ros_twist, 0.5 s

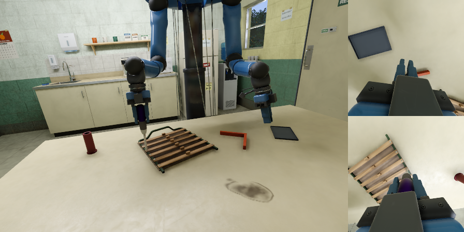R 566 -296 172, 14 2 -99, 18 -98 0, 37. L 522 261 114, 19 18 -96, 70 -71 0, 11. Base. Camera 1224 -130 412, -94 -4 -33, -2 100 -8

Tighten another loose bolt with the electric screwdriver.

right_twist: {linear: {x: 0.000, y: 0.000, z: 0.010}, angular: {x: 0.00, y: 0.00, z: 0.00}}
right_gripper: {position: 0.027}
left_twist: {linear: {x: 0.000, y: 0.000, z: 0.000}, angular: {x: 0.00, y: 0.00, z: 0.00}}
left_gripper: {position: 0.011}
cmd_vel: {linear: {x: 0.000, y: 0.000}, angular: {z: 0.000}}
